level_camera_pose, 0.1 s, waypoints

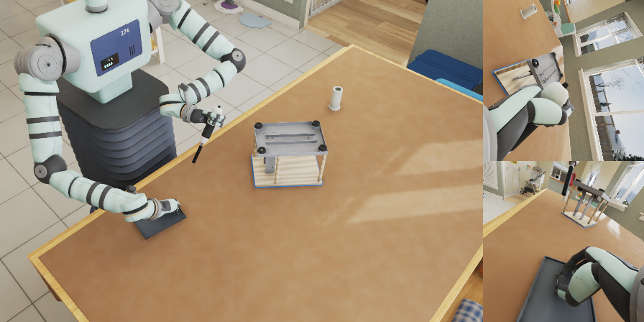R -229 1131 859, -12 93 35, 94 -1 35, 0, tips 15 34 89, 16 45 91, 6 37 53. L -59 872 1002, 45 -33 -83, -84 -49 -25, 0, tips 31 -54 86, 17 -29 61, 5 -28 60. Base. Camera 1892, 1 72 69, 100 -1 0
R443783465488593535594499535000t500500500i500500500m500500500 L485718500545467417416451475000t500500500i500500500m500500500 B500500500

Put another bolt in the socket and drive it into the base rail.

R443783465491593536597499525000t501505497i501495497m500499501 L485722500548466419421444476000t498491494i501491479m500488487 B500499500
